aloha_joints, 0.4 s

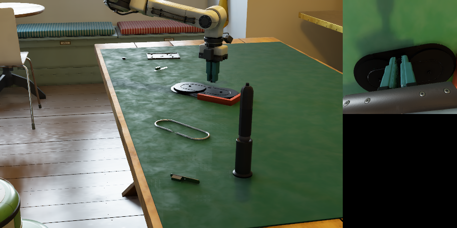R joints -64 69 102 94 113 81 -80, 834 196 45, 0 0 -100, 72 -70 0, 11. Torso joints 437. Base. Camera 320 -1609 578, 18 92 -34, 98 -19 0
[-1.125, 1.197, 1.774, 1.647, 1.966, 1.410, -1.391, 0.12, 0.437, 0.000, 0.000, 0.000]

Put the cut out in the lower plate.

[-1.115, 1.174, 1.792, 1.609, 1.986, 1.381, -1.376, 0.00, 0.437, 0.000, 0.000, 0.000]
